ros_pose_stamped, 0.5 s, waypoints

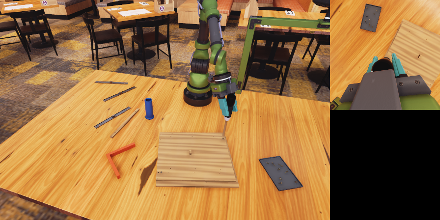R 323 184 186, 28 36 -89, 79 -61 0, 39. Camera 1059 164 720, -75 -26 -60, -31 95 -2
pose: {position: {x: 0.3229, y: 0.1842, z: 0.1862}, orientation: {x: -0.872, y: -0.430, z: -0.211, w: 0.102}}
gripper: {position: 0.0386}

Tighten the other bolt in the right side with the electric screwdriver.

pose: {position: {x: 0.3231, y: 0.1840, z: 0.1826}, orientation: {x: -0.872, y: -0.430, z: -0.211, w: 0.102}}
gripper: {position: 0.0288}
